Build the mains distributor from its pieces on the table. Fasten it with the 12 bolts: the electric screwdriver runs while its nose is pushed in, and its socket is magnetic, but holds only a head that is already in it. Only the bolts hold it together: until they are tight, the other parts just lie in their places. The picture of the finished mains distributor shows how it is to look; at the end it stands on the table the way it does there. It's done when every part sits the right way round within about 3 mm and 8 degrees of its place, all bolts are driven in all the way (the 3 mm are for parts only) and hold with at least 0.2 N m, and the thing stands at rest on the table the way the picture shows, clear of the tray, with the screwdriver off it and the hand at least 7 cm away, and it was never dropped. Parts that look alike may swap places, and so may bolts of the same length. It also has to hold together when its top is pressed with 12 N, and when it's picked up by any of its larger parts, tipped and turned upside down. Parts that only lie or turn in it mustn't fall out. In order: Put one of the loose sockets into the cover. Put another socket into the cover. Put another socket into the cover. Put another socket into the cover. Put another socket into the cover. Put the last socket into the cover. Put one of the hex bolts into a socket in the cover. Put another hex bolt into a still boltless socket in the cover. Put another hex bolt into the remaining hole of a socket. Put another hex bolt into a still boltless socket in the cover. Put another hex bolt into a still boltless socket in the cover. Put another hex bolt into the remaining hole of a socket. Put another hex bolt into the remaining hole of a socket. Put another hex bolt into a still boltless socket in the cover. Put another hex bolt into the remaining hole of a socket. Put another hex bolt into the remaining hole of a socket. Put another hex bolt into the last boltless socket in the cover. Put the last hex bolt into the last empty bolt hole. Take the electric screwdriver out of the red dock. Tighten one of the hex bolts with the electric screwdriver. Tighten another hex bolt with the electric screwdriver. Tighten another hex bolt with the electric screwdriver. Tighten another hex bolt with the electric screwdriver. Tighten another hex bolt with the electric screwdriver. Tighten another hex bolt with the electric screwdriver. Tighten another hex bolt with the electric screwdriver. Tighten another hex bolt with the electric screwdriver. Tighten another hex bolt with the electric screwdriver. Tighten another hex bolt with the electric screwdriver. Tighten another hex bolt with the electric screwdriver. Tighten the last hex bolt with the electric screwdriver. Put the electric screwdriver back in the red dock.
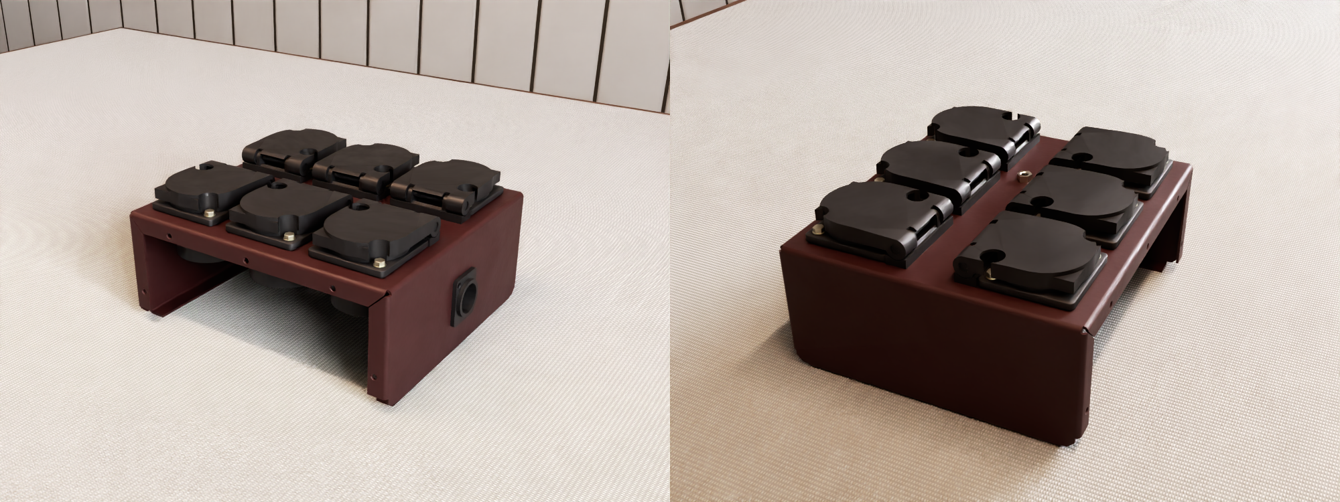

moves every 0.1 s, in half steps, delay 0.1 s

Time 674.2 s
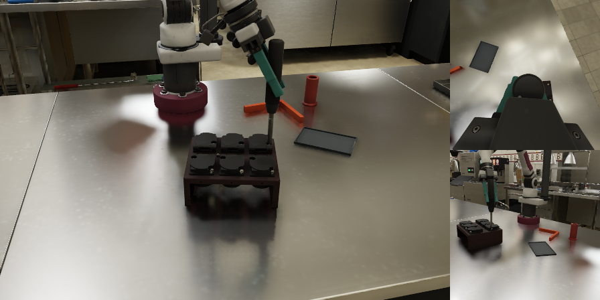C531 R527581442549587489480498402030

R501506502
R501504502
R500502500
R500502500
R499504498
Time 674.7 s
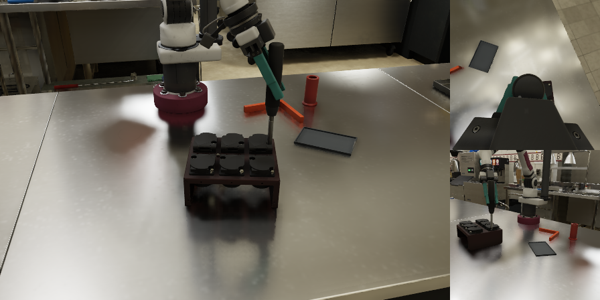C531 R528582442549587489480499402030

R497504497
R497506497
R497510497
R499512498
R500510500
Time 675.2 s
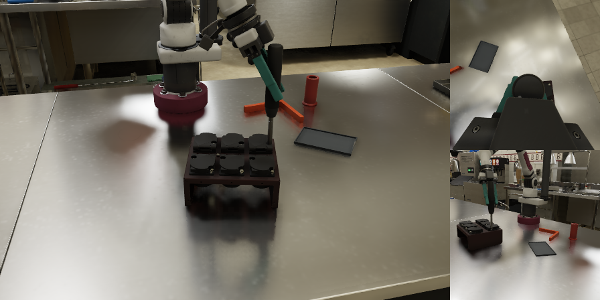C531 R527583442550586490480499402030

R500510500
hold
hold
R500510500
hold
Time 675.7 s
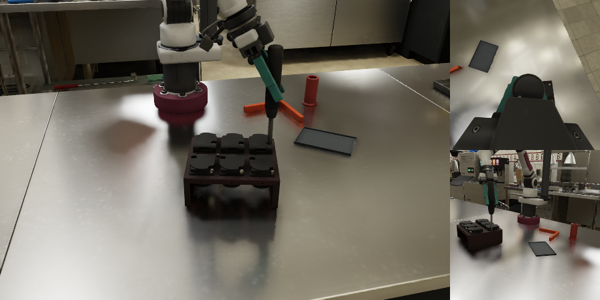C531 R527583442549586489480499402030

hold
hold
hold
hold
R500512500
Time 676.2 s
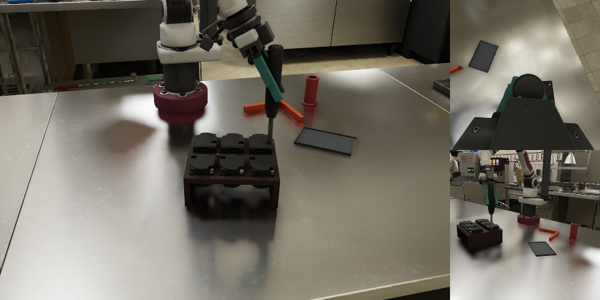C531 R527583442549586489480499402030

hold
hold
hold
hold
R502514499
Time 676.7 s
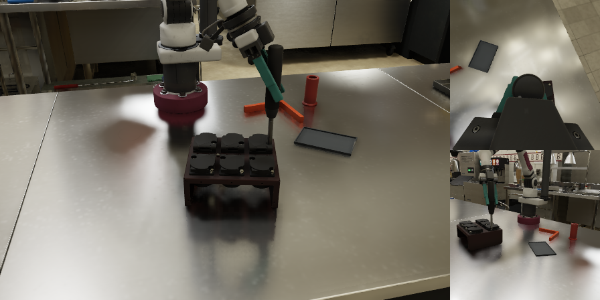C531 R527583442549586489480499402030

hold
R500498500500500500500
hold
hold
hold
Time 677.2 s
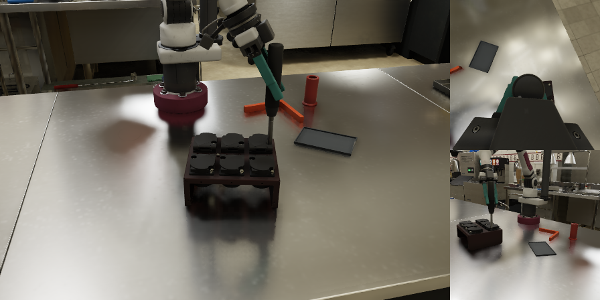C531 R527582442549586489480499402030

hold
hold
hold
hold
R500500500498500501500
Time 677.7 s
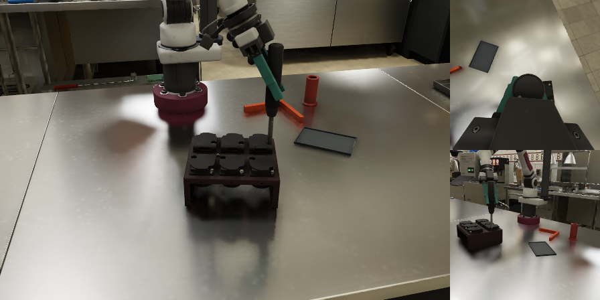C531 R527582442549586489480499402030

R500494500
R500490500
R500486500
R498488501
R498492501
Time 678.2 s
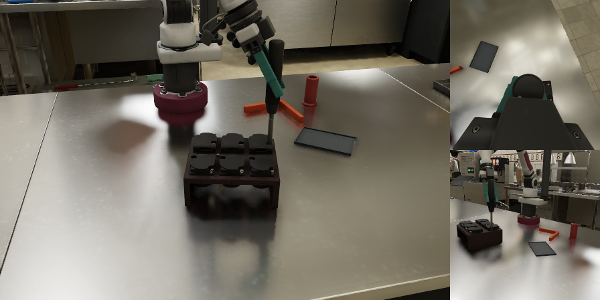C531 R527580442549587489480498402030

R499496498
hold
hold
R500500500
hold
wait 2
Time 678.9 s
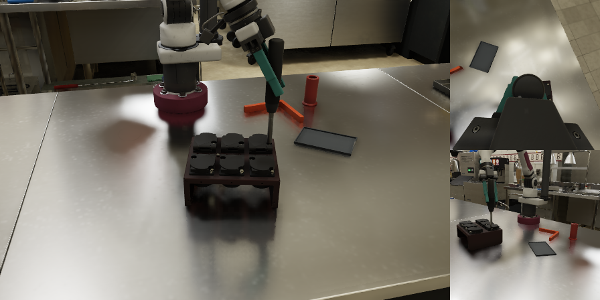C531 R527580442549587489480498402030

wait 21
R501500502
R501502502
R500504500
R500506500
R500504500
R501504502
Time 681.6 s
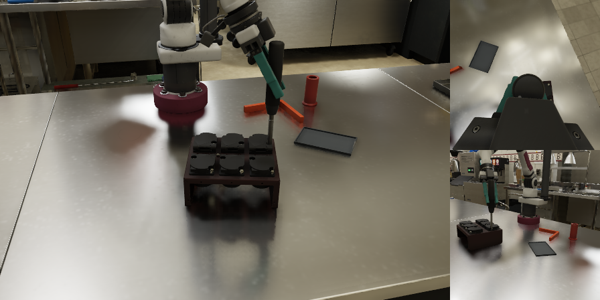C531 R528581442549587489480498402030

R501504502
R498504501
R496502498
R496504498
R496506498
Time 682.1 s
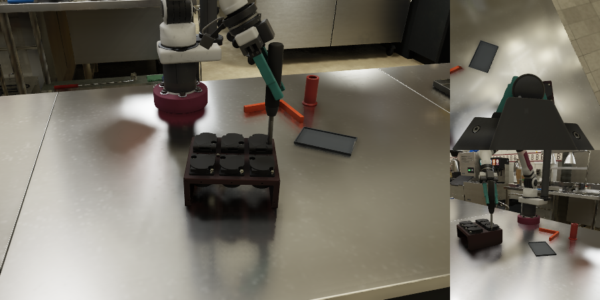C531 R527582442549586489480499402030

R499508498
R499510498
R499510498
hold
R500508500
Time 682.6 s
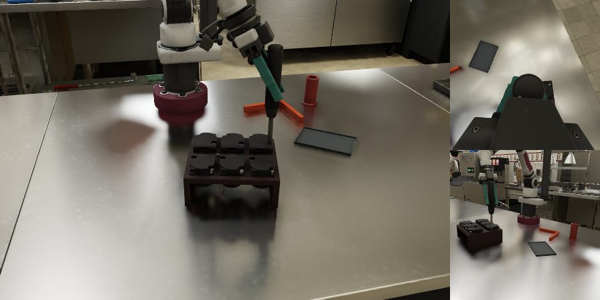C531 R527583442550586489480499402030

hold
R499508498
R499508498
hold
hold
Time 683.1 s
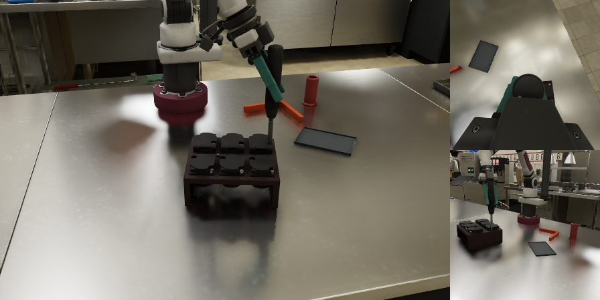C531 R527583442549586489480499402030

hold
hold
hold
hold
hold
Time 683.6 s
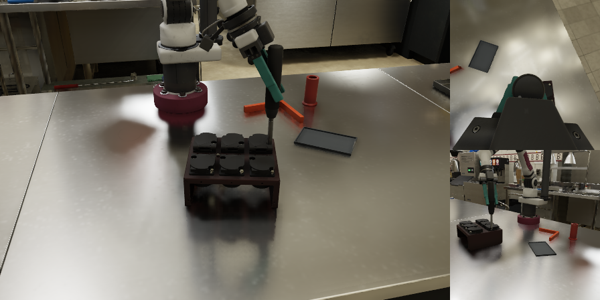C531 R527583442549586489480499402030

R497510500
hold
hold
R500512500
hold
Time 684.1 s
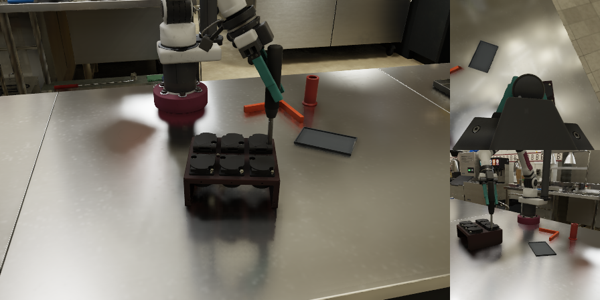C531 R527583442550586489480499402030

R499512498
hold
hold
hold
R499514498
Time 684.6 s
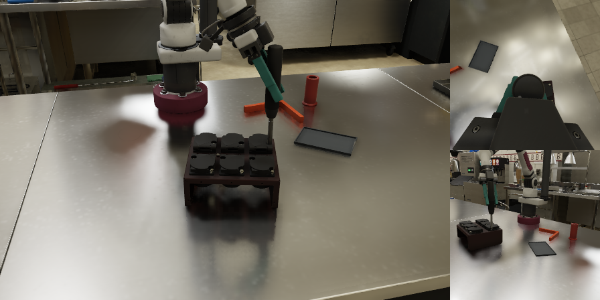C531 R527583442550586489480499402030

hold
R500498500500500500500
R500498500498500501500
hold
hold
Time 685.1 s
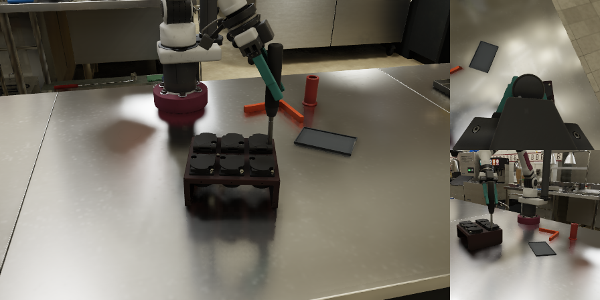C531 R527582442549586489480499402030

hold
hold
hold
hold
hold
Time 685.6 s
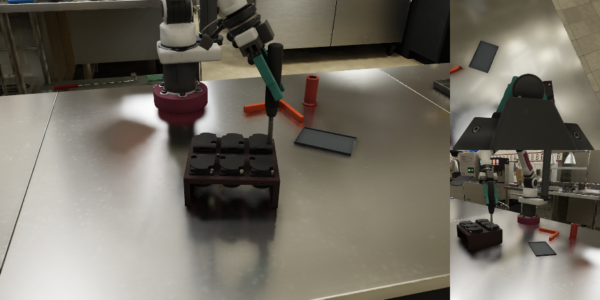C531 R527582442550586489480499402030

hold
hold
hold
hold
hold
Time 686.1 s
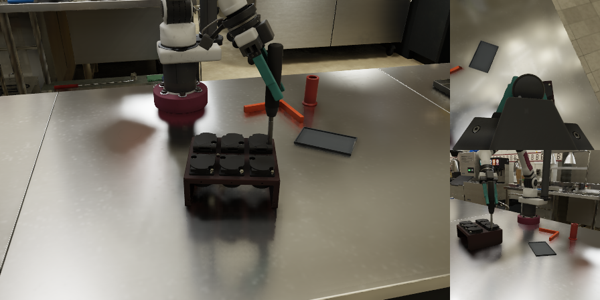C531 R527582442550586489480499402030

hold
hold
hold
hold
hold
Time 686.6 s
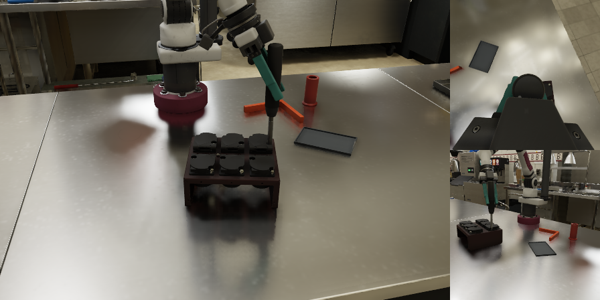C531 R527582442550586489480499402030

hold
hold
hold
hold
hold
hold
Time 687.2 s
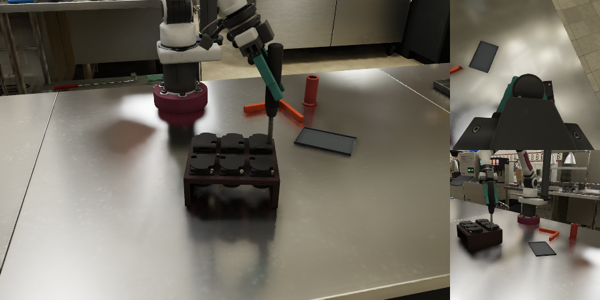C531 R527582442550586489480499402030

hold
hold
hold
hold
hold
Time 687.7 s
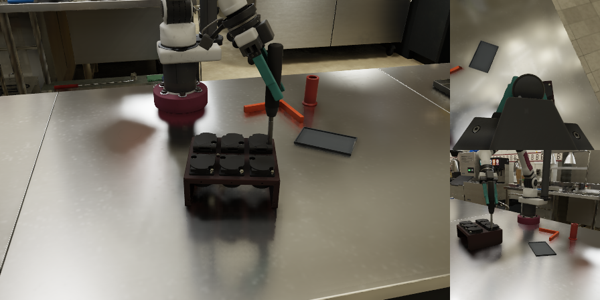C531 R527582442549586489480499402030

hold
hold
hold
hold
hold
hold
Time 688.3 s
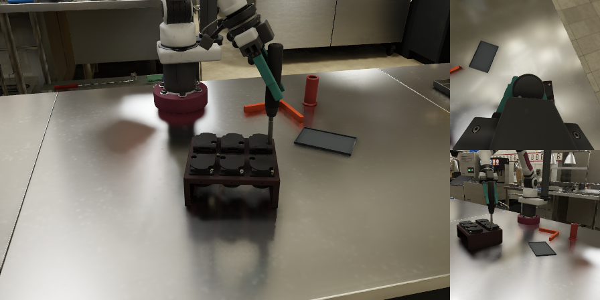C531 R527582442550586489480499402030

hold
hold
hold
hold
hold
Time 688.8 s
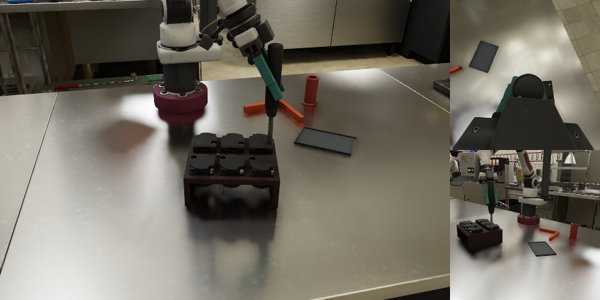C531 R527582442550586489480499402030

hold
hold
hold
hold
hold
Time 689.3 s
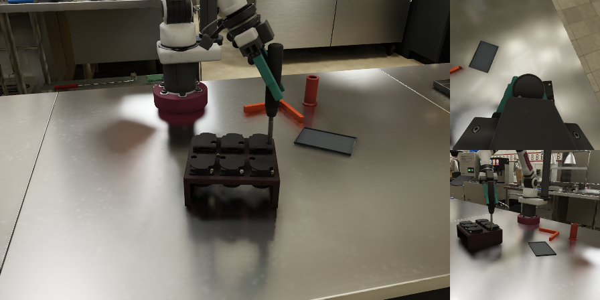C531 R527582442550586489480499402030

hold
hold
hold
hold
hold
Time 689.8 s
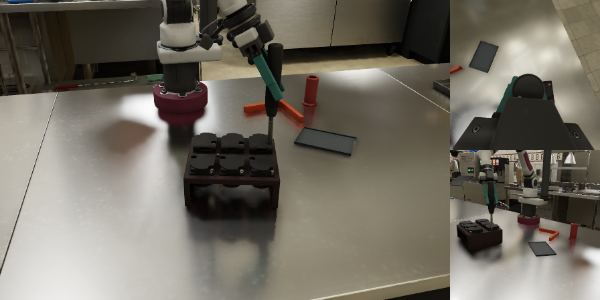C531 R527582442550586489480499402030

hold
hold
hold
hold
hold
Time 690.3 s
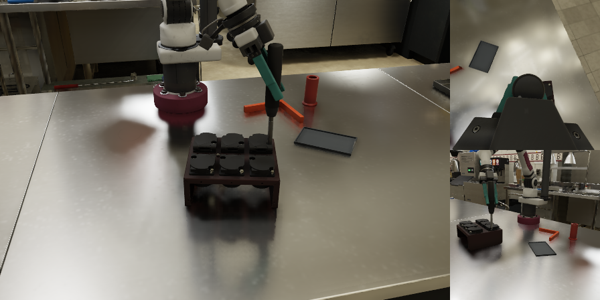C531 R527582442550586489480499402030

hold
hold
hold
hold
hold
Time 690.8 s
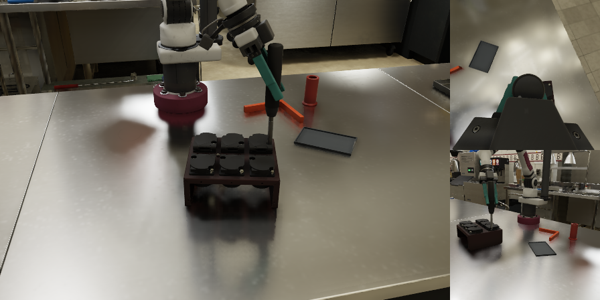C531 R527582442550586489480499402030

hold
hold
hold
hold
hold
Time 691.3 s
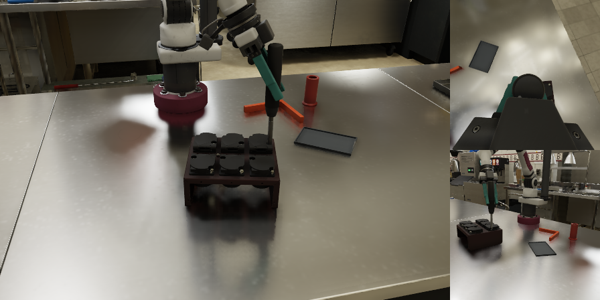C531 R527582442550586489480499402030

hold
hold
hold
hold
hold
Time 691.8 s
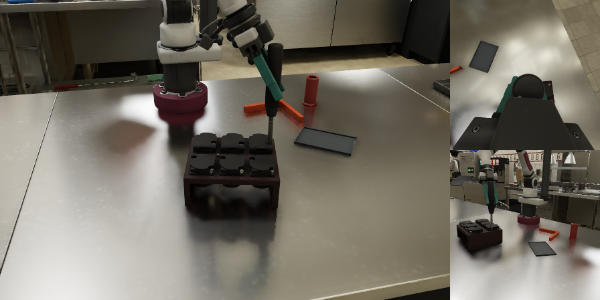C531 R527582442550586489480499402030

hold
hold
hold
hold
hold
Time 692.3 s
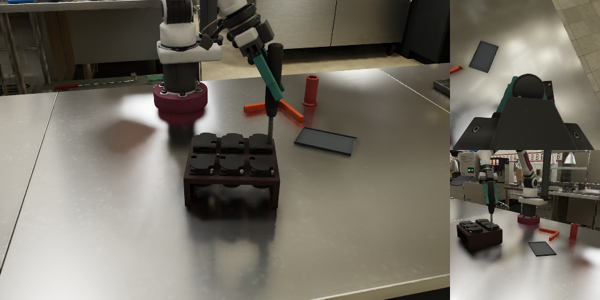C531 R527582442550586489480499402030

hold
hold
hold
hold
hold
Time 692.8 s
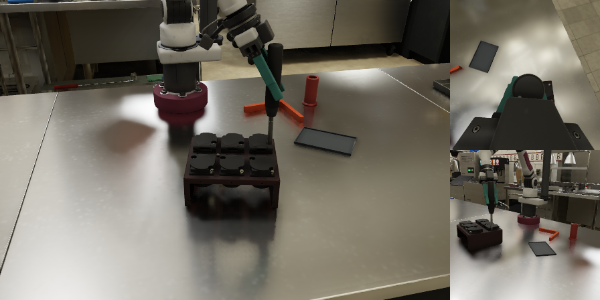C531 R527582442550586489480499402030

hold
hold
hold
hold
hold
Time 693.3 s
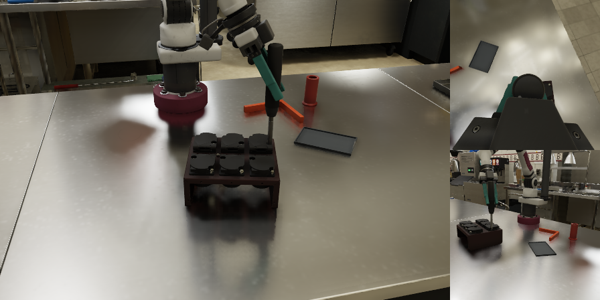C531 R527582442550586489480499402030

hold
hold
hold
hold
hold
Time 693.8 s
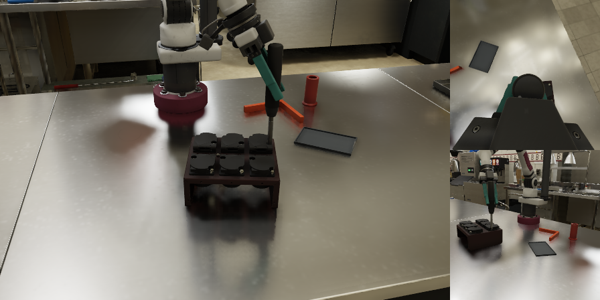C531 R527582442550586489480499402030

hold
hold
hold
hold
hold
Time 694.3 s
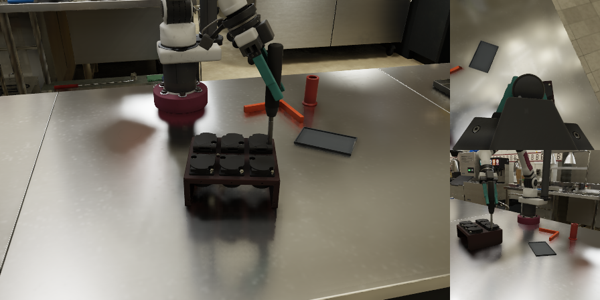C531 R527582442550586489480499402030

hold
hold
hold
hold
hold
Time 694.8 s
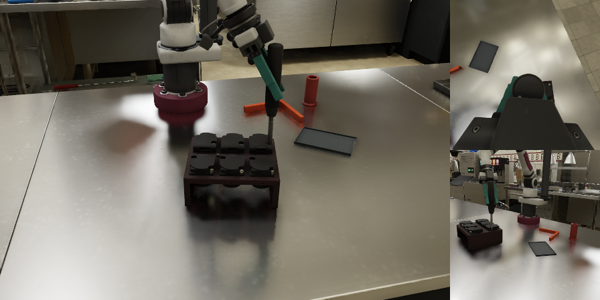C531 R527582442550586489480499402030

hold
hold
hold
hold
hold
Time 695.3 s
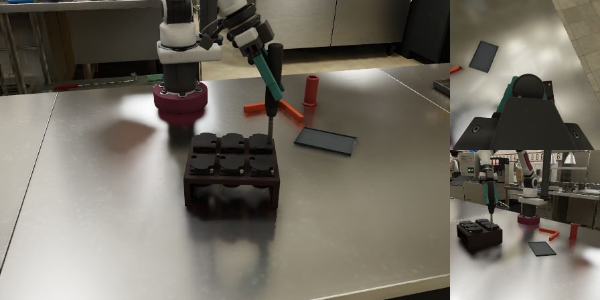C531 R527582442550586489480499402030

hold
hold
hold
hold
hold
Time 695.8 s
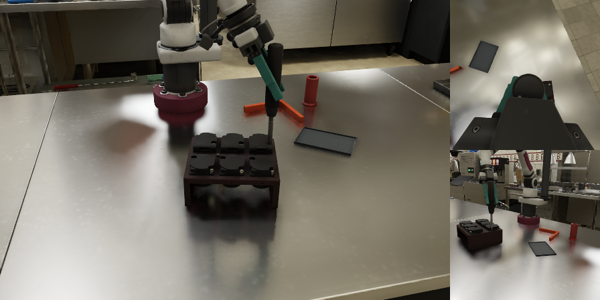C531 R527582442550586489480499402030

hold
hold
hold
hold
hold
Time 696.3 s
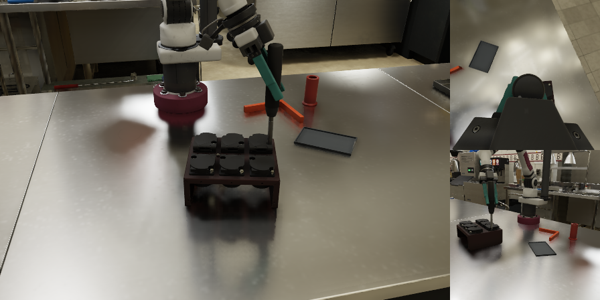C531 R527582442550586489480499402030

hold
hold
hold
hold
hold
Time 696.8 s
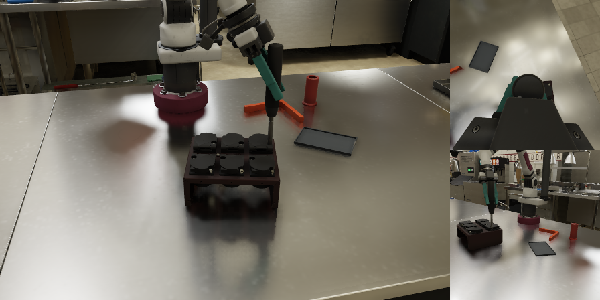C531 R527582442550586489480499402030

hold
hold
hold
hold
hold
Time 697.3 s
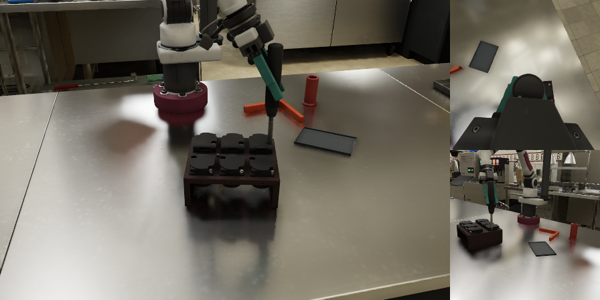C531 R527582442550586489480499402030

hold
hold
hold
hold
hold
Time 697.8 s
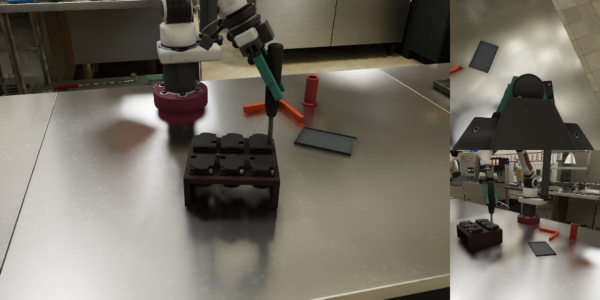C531 R527582442550586489480499402030

hold
hold
hold
hold
hold
